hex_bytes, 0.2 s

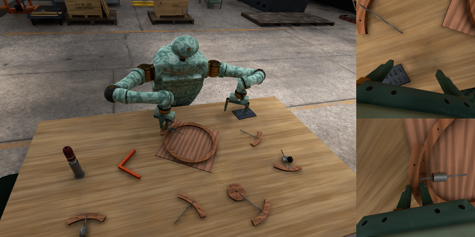R -33 802 816, -1 100 -1, 94 0 -34, 23. L 417 776 969, 0 100 0, -96 0 27, 110. Base. Camera 1631, 4 66 75, 100 -6 0

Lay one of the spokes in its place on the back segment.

80C8278627F47FC7CFFFF800800800800800800000800800800
